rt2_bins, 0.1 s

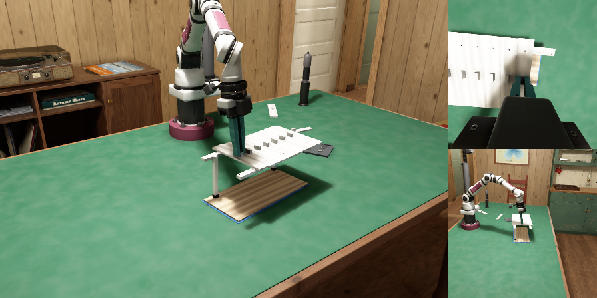R 501 -154 152, 14 3 -99, 13 -99 -1, 7. Camera 1231 -710 570, -75 52 -41, 57 82 0

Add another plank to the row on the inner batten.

0 128 128 127 128 128 128 255
